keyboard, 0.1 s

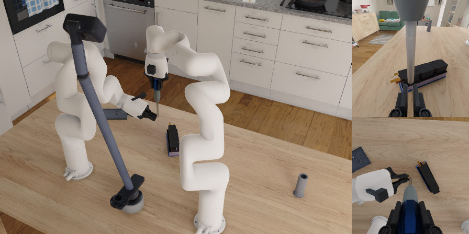R -93 926 1508, 0 100 0, 91 0 -42, 29. L -124 1122 1519, 89 38 -27, -29 0 -96, 8. Camera 1240, 0 60 80, 100 0 0

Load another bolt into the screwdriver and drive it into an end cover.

R> r2 x29 L> a6 r3 w2
